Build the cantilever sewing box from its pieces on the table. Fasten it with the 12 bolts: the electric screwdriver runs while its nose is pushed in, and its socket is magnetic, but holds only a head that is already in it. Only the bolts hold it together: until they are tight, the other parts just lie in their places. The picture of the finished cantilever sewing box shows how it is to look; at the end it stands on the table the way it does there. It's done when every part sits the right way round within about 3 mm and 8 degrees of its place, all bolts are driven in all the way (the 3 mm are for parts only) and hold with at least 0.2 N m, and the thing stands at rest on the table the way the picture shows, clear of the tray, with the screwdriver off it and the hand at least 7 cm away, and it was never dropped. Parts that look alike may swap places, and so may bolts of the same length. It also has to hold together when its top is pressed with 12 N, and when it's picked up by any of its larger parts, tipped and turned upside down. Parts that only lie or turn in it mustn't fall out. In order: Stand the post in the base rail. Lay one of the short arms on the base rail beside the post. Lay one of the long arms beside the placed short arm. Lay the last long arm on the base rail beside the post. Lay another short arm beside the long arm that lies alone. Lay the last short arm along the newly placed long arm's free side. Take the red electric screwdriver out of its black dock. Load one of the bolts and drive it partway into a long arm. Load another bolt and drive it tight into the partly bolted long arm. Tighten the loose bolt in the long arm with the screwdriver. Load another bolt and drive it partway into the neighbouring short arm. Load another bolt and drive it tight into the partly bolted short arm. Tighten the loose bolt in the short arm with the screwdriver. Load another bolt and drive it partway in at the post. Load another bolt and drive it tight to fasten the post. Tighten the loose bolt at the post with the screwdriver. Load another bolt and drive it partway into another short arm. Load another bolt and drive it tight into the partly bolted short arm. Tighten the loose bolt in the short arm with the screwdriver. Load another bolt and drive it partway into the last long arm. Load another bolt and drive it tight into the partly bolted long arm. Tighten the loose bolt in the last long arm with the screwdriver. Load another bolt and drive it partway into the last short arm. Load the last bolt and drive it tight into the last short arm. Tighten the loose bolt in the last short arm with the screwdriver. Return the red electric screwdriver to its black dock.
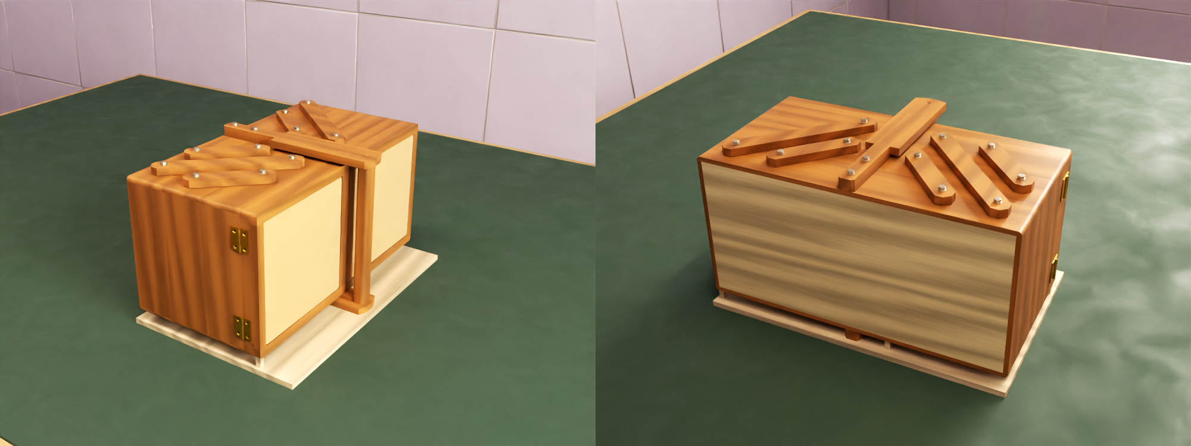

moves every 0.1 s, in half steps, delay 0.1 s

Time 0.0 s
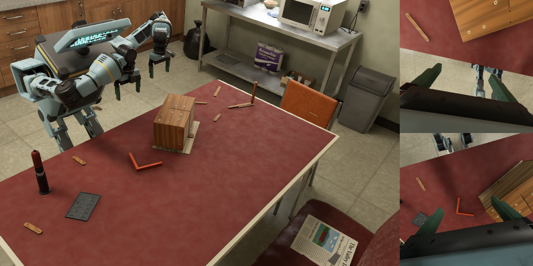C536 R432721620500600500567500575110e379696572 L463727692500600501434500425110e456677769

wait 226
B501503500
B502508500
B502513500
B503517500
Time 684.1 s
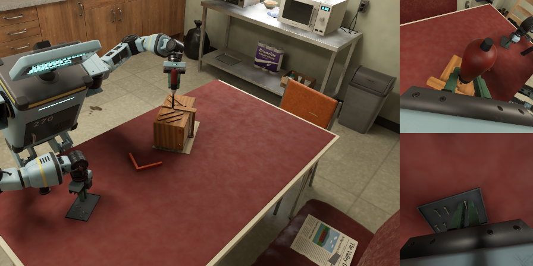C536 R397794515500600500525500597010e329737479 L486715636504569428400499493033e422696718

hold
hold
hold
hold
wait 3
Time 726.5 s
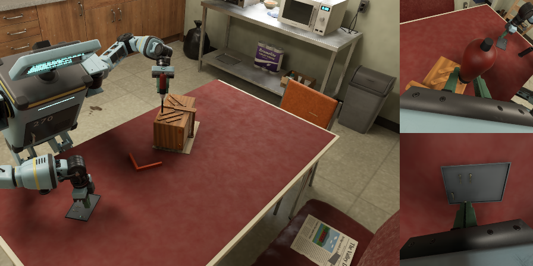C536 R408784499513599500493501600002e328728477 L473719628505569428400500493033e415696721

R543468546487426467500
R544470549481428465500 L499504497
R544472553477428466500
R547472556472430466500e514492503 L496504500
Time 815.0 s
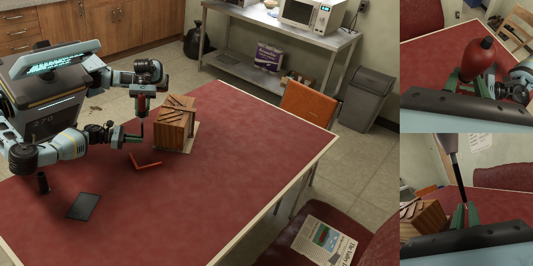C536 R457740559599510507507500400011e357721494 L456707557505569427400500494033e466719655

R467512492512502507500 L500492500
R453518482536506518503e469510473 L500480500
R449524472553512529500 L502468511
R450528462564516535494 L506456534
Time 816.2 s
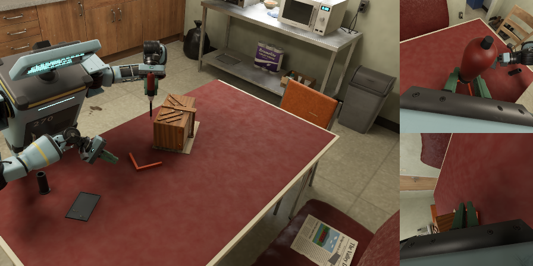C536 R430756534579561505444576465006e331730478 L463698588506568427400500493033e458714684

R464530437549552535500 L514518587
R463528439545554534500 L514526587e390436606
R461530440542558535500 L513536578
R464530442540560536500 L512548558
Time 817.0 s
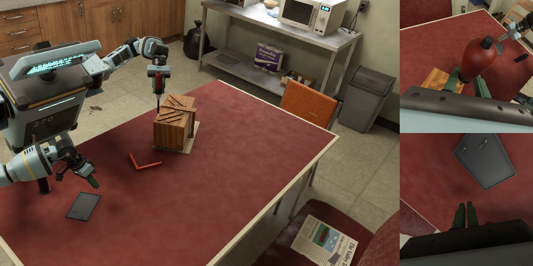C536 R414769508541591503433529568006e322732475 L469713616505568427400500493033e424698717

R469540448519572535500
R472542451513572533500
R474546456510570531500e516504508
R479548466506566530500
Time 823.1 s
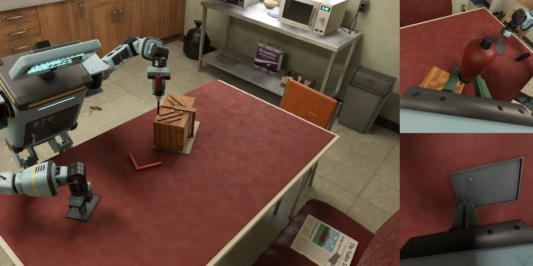C536 R404789491500600500514500599006e328737479 L469714616505568427400500493033e424698717

R501504498 L507502498
R501506498 L509502499
R499506497 L506502500
R498506499 L503502499
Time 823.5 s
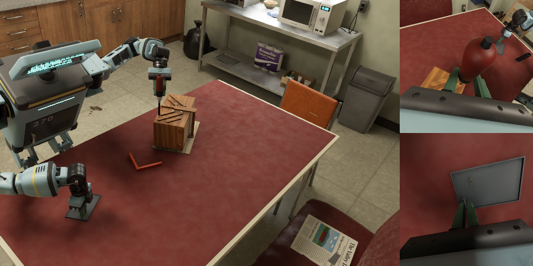C536 R404790491500600500514500599006e328738479 L470715616505568427400500493033e425698717

R498506499 L500502500
R500506500 L500502500
R500506500 L502502501
R500504500 L504502500
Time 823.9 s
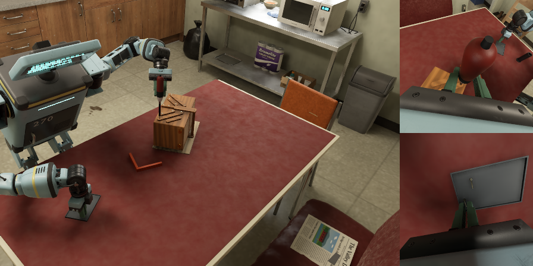C536 R404791491500600500514500599006e327738479 L470716615505568427400500493033e425698717

R498504499
R500504500 L503502503500500500500
R500504500 L500502504
L499502504
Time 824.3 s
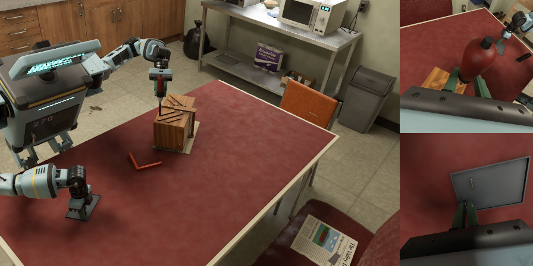C536 R404792491500600500514500599006e327739479 L471716616505568427400499493033e425698716

R500502500 L496498500
R500502500 L496496499
R500502500 L499496497
R500502500
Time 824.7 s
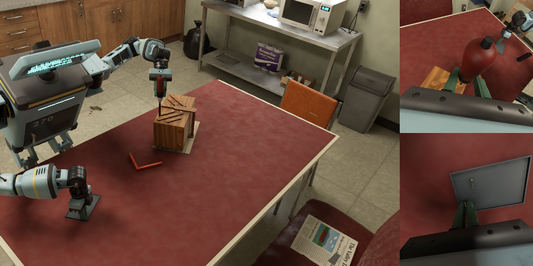C536 R404793491500600500514500599006e327739479 L470716616505568427400500493033e424698717

R500504500 L501498498
L503498499
R499504502 L502500501
L499500504
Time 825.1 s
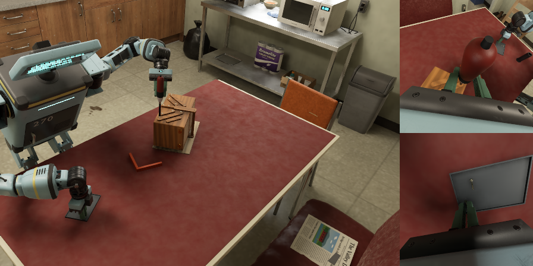C536 R404793491500600500514500599006e327739480 L471716615505568427400500493033e425698716

R500504500 L497500503
R500504500 L497500501
hold
hold
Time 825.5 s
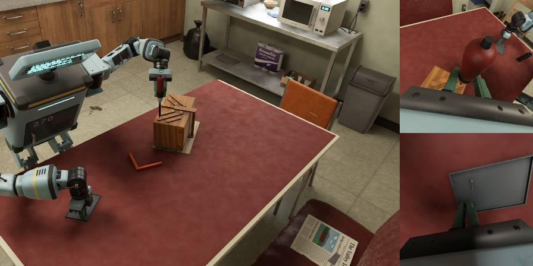C536 R404794491501600500514500599006e327740480 L470717616505568427400500493033e424698717

hold
hold
hold
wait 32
R500502500500500500494
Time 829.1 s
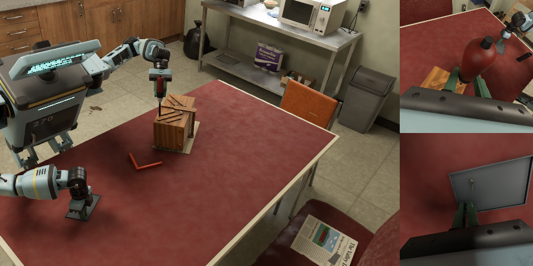C536 R404794491500600500514500599006e327740480 L470717616505568427400500493033e424698717

L499502502
L501506503
L502506501
L503506499
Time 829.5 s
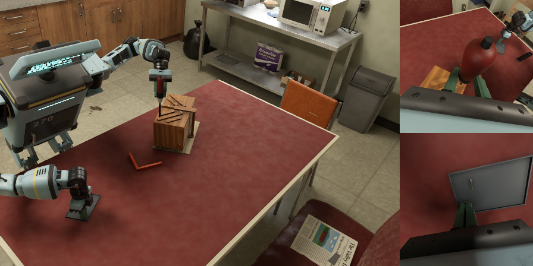C536 R404794491500600500514500599002e327740480 L471718616505568427400500493033e424698717

L500506500
L500504500
R498492499 L497502501
R500478500500498500500 L497504501
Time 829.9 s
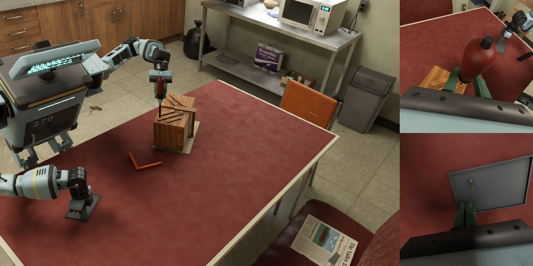C536 R404794491500600500514500599002e327740480 L471719616505568427400500493033e424698717

R508462507499480491500 L499504502
R515452516498458482500 L502504501
R524454526497440475500e483480487 L503504499
R535460539494430470500
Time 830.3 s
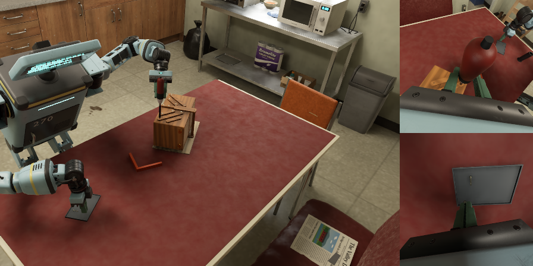C536 R406786493510600500493501600002e326737478 L471719616505568427400500493033e423698717

R541466550489428468500 L501504498
R543470555483428466500 L499502497
R545474557479430466500
R545476557477432466500 L498504499
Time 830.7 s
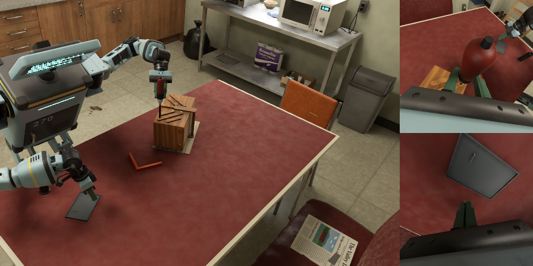C536 R415778504533594501443519580002e325735477 L471719616505568427400500493033e424698717

R546474558472432466500e510496502 L497504501
R548474559466434466500 L497504503
R548474559462438464500 L499504502
R549472563458440463500
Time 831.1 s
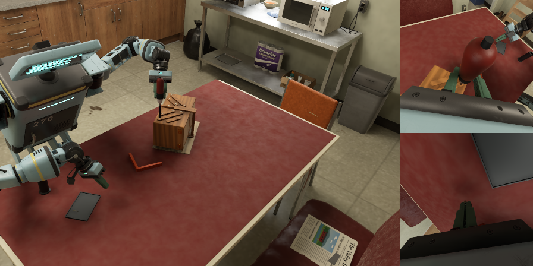C536 R425773517555583503422551536002e327735478 L470719616506568426400500493033e423698717

R549470563456444464500 L503506499
R547472563451446465500 L503510499
R547474563450448464500
R549474563445452464500e540488517 L500510500
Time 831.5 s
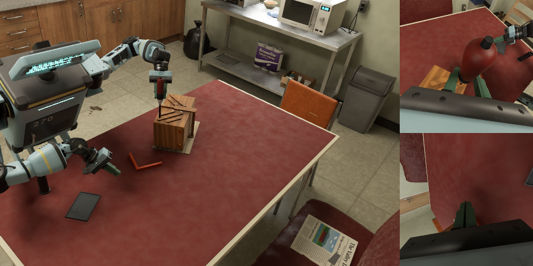C536 R436766531574567504435574481002e333734481 L471719616505568427400500493033e423698717

R550472561443458464500
R550470561441460463500
R548470561437464463500
R544470559435470463500
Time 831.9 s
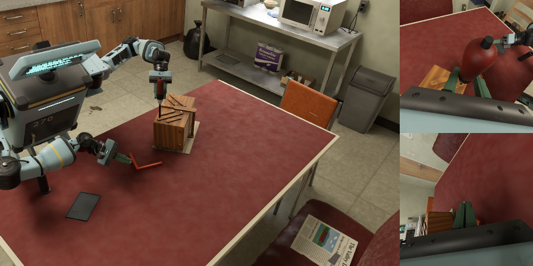C536 R445761543587549506465570437002e343732485 L471720616505568427400500493033e423698717

R540466553433474462500
R537460548432476464500
R531456537436482465500
R524452528442488467500e531464520
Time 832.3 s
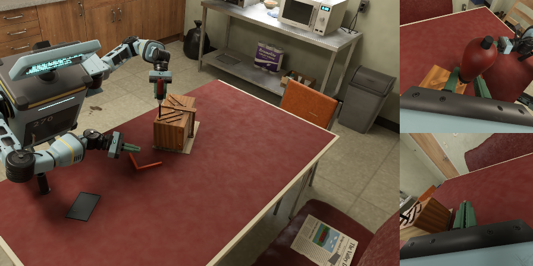C536 R455752557597523507500527404002e353729492 L471720616505568427400500493033e423698717

R513456516457492477500
R506464507478496490500 L501508498
R501480503493498497500
R500494500498500499500
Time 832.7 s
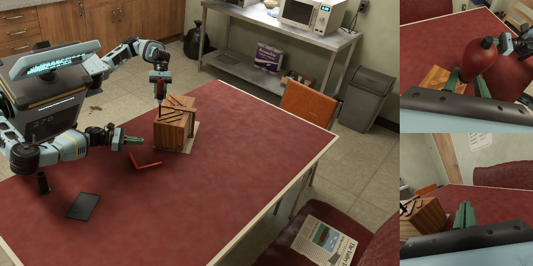C536 R457743560599510507507500400002e358722495 L471720616505568427400500493033e423698717

L501506496
L501502498
L501502498
hold
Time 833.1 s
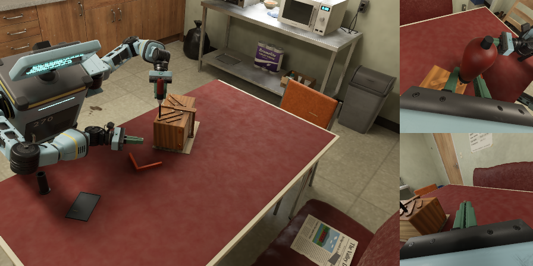C536 R457743560599510507507500400002e358721495 L471719616505568427400500493033e423698717

hold
hold
hold
hold
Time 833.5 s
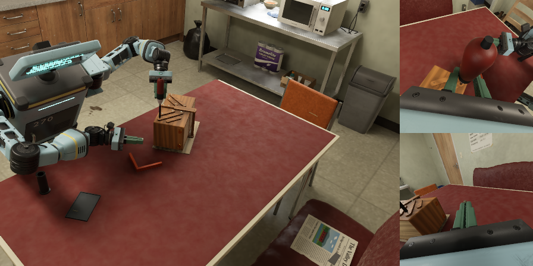C536 R457743560599510507507500400002e358721495 L471719616505568427400500493033e423698717

hold
hold
hold
hold
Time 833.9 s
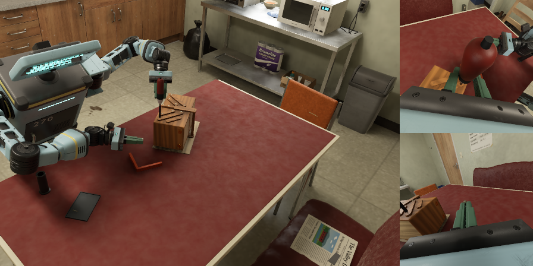C536 R457743560599510507507500400002e358721495 L471719616505568427400500493033e423698717

hold
hold
L500502500
L500498500
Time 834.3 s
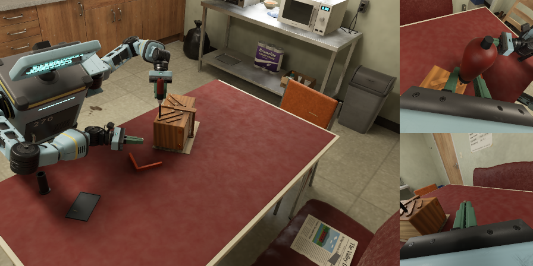C536 R457743560599510507507500400002e358721495 L471719616505568427400500493033e423698717

L500500500
L499502502
L497502501
L498502499
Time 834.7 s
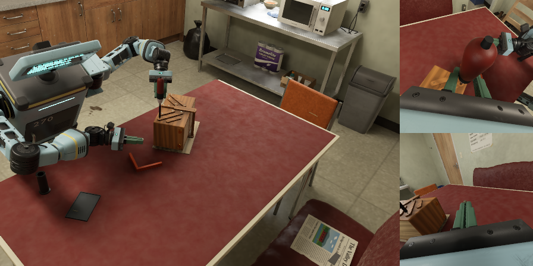C536 R457743560599510507507500400002e358721495 L471719616505568427400500493033e423698717

hold
L501500498
hold
L501502498
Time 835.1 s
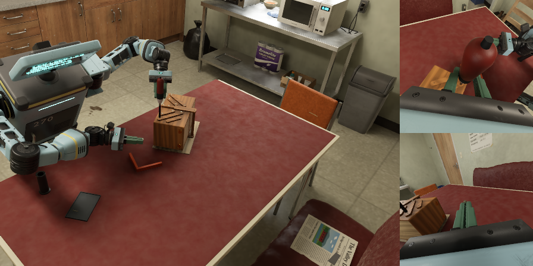C536 R457743560599510507507500400002e358721495 L471719616505568427400500493033e423698717

L500502500
L499500502
hold
L499500502
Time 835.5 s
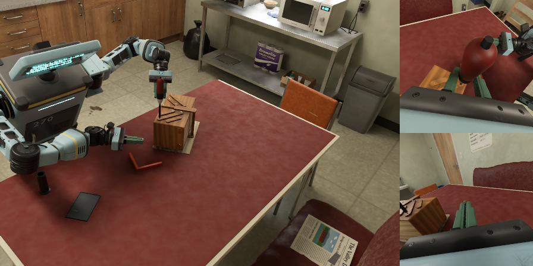C536 R457743560599510507507500400002e358721495 L470719616505568427400500493033e423698717

L499500502
hold
L499500502
hold
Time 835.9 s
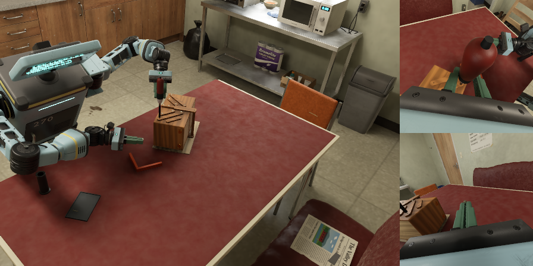C536 R457743560599510507507500400002e358721495 L470719616505568427400500493033e423698717

L502500501
L503502497
L504502495
hold
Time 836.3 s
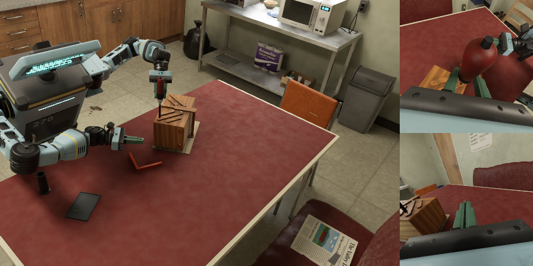C536 R457743560599510507507500400002e358721495 L471719616505568427400500493033e423698717

L501502496
L499502497
hold
L498502499
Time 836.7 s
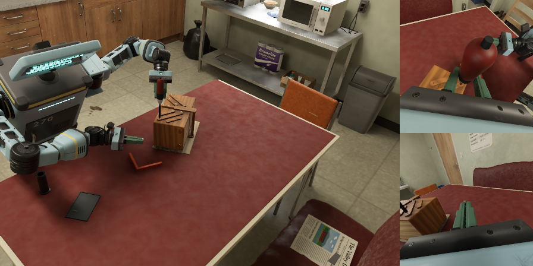C536 R457743560599510507507500400002e358721495 L471719616505568427400500493033e424698717

L497502501
L497502503
L499502504
L501502503
